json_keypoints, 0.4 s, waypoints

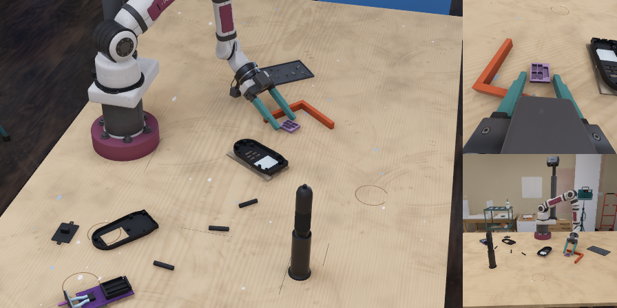R 373 168 16, 73 -42 -54, -50 -86 1, 50. Camera 686 -1460 1160, -21 77 -60, 96 26 -1
{"arm": {"points": [285.9, 219.1, 81.2, 390.5, 198.4, 15.9, 355.5, 138.0, 16.3]}}

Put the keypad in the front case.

{"arm": {"points": [287.8, 214.3, 96.3, 391.2, 199.6, 27.7, 357.0, 138.8, 24.7]}}
